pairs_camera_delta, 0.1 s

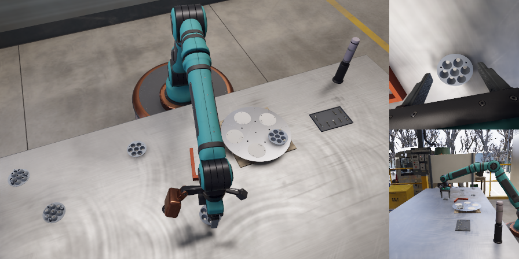R 57 264 1085, 0 63 78, 10 77 -63, 89. Base. Camera 1046, 0 -63 -78

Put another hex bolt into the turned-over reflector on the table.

position x=+24 y=-29 z=-9 rotation rx=+0.3 ry=-1.9 rz=-4.3 grip=-8 | base forward=+0 left=+0 turn_left=+0.0
